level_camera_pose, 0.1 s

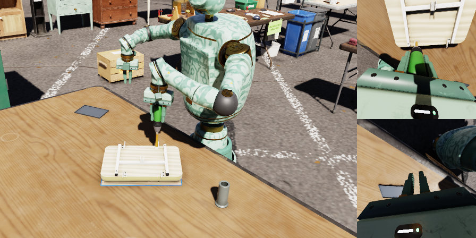R -233 718 1775, 0 100 1, 100 0 -4, 14. L -45 665 1262, -1 100 0, -98 -1 21, 33. Base. Camera 849, 3 47 88, 100 -6 0
R442679694500600501600500496014 L489666566499600500402499521033 B500500500

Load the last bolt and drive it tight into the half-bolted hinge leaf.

L489666566499600500402499521023
